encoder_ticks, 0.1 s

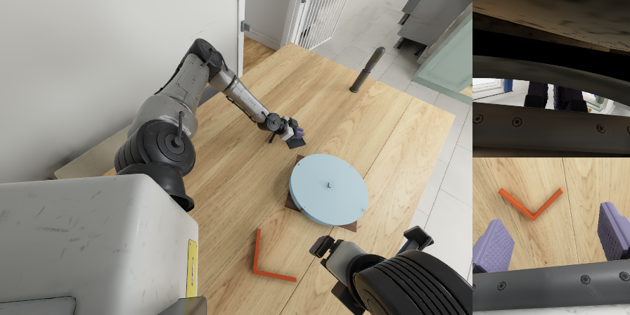R joints 85 14 -77 122 83 -99 67, 363 38 274, 13 11 -98, 64 -77 0, 94. L joints 41 81 -85 97 -43 -20 -50, 484 536 25, 87 -2 -50, 2 100 -1, 11. Torso joints 540. Base. Camera 165 66 673, 4 49 -87, 100 -8 0
3013,2202,1172,3440,2987,925,2807,94,2515,2969,1086,3155,1558,1816,1478,11,540,0,0,2048

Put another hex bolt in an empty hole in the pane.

3013,2202,1172,3441,2987,925,2807,94,2515,2968,1085,3155,1558,1816,1478,0,540,0,0,2048
